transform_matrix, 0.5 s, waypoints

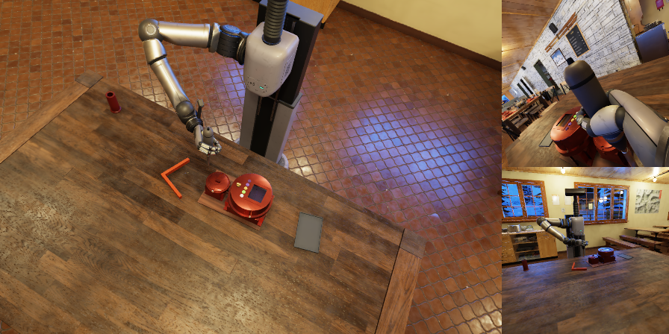R 401 2 206, -18 97 -18, 98 18 0, 0, tips 14 40 101, 18 47 104, 3 48 104, -10 44 101. Base. Camera 973 336 1168, -50 -17 -85, -48 87 10
matrix: -0.029 0.983 -0.180 0.401 0.179 0.183 0.967 0.002 0.983 -0.004 -0.181 0.206; gripper: 0.000; thumb: 0.014 0.040 0.101; index: 0.018 0.047 0.104; middle: 0.003 0.048 0.104; ring: -0.010 0.044 0.101
base: 0.000 0.000 0.000

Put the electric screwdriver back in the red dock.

matrix: -0.092 0.831 -0.548 0.333 0.158 0.556 0.816 -0.018 0.983 -0.012 -0.182 0.214; thumb: 0.020 0.045 0.099; index: 0.017 0.040 0.102; middle: 0.003 0.047 0.104; ring: -0.010 0.045 0.101
